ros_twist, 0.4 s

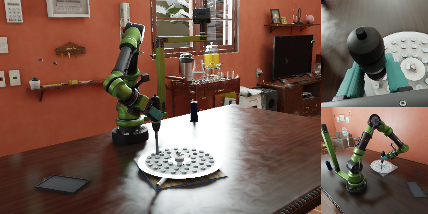R 306 -80 941, -5 79 -61, 100 7 1, 36. Camera 1256 -786 1228, -77 60 -21, 62 79 -3

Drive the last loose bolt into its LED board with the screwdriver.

twist: {linear: {x: -0.002, y: -0.005, z: -0.011}, angular: {x: 0.00, y: 0.00, z: 0.00}}
gripper: {position: 0.027}
